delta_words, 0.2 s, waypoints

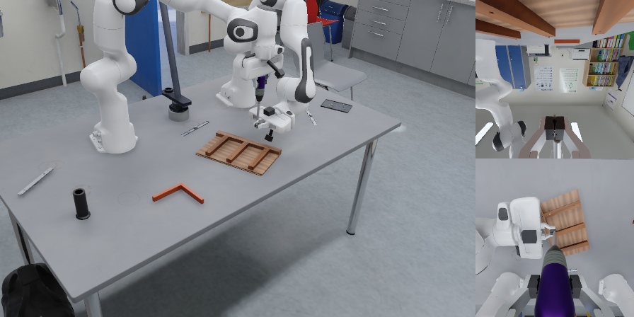R 117 657 1584, 0 100 0, -73 0 -68, 35. L 121 850 1595, -74 9 -67, 67 0 -74, 2. Camera 986, 2 54 84, 100 -4 0

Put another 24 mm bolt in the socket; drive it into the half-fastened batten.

R left 2 down 9 away 3 tipaway 0 close 35 L right 0 close 2
